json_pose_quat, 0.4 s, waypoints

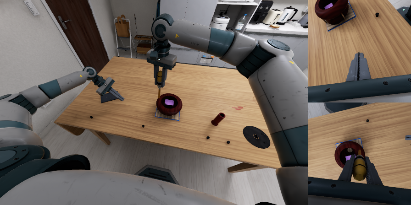R 567 75 1055, 0 0 -100, 35 94 0, 29. L 571 352 852, 0 -63 -78, -96 22 -18, 2. Base. Camera 131 18 1432, 61 12 -78, 20 -98 0
{"right": {"position": [0.567, 0.075, 1.055], "rotation": [0.002, -0.176, -0.984, -0.001], "gripper": 0.029}, "left": {"position": [0.571, 0.352, 0.852], "rotation": [0.198, 0.563, -0.757, 0.267], "gripper": 0.002}, "base": [0.000, 0.000, 0.000]}

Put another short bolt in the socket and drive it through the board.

{"right": {"position": [0.510, 0.135, 1.088], "rotation": [0.004, -0.175, -0.984, -0.002], "gripper": 0.019}, "left": {"position": [0.540, 0.249, 0.880], "rotation": [0.322, 0.568, -0.660, 0.373], "gripper": 0.000}, "base": [0.000, 0.000, 0.001]}
